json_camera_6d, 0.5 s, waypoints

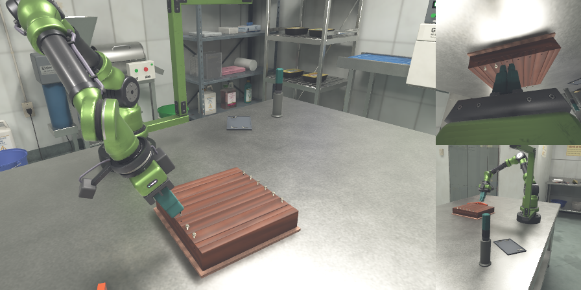R -84 115 581, 38 69 61, -51 -39 76, 6. Camera 432, -2 -91 -41
{"arm": {"position": [-0.084, 0.115, 0.581], "rotation": [-0.769, 0.605, -0.204, -0.512, -0.392, 0.764], "gripper": 0.006}}

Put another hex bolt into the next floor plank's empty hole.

{"arm": {"position": [-0.084, 0.127, 0.586], "rotation": [-0.772, 0.603, -0.201, -0.512, -0.403, 0.759], "gripper": 0.000}}
